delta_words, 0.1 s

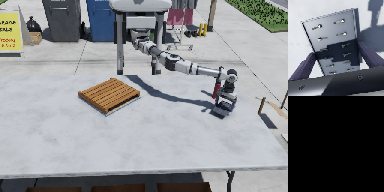R 535 922 1313, -1 100 0, -74 0 67, 96. Base. Camera 1727, 1 54 84, 100 -2 0

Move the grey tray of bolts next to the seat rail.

R left 21 up 24 near 3 tipaway 0 close 10
